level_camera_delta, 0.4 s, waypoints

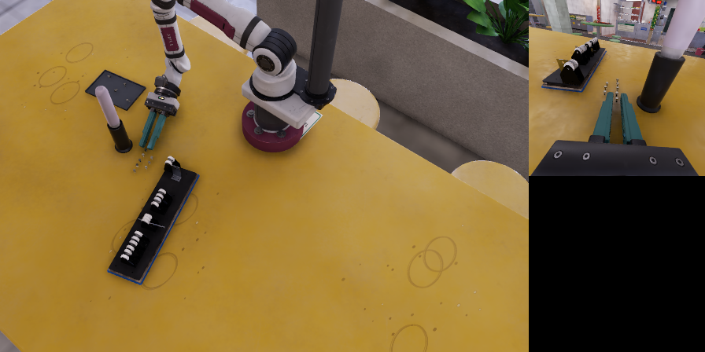R -310 1096 765, -30 31 -90, -95 0 32, 13. Camera 1875, 0 85 52, 100 0 0

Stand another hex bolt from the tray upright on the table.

R523422528519473470500
